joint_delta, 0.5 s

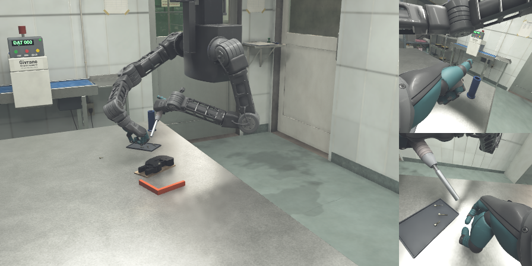R joints 62 5 -87 63 98 -90 -80, 412 29 46, -9 -31 -95, -80 58 -11, 2, tips 18 35 106, 18 59 108, 6 44 74, -10 41 66. L joints -17 15 -38 131 51 -65 4, 198 -107 152, -50 -59 -63, -67 73 -16, 0, tips 67 -94 79, 21 -37 74, 5 -33 68, -11 -32 63. Torso joints 361. Base. Camera 1125 1814 700, -48 -82 -30, -86 51 -1

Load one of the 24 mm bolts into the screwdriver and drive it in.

R484511460567500446378500t500500500i500500500m500499500r500500500 L484480393505378558455500t498499501i500500496m500497495r500498497
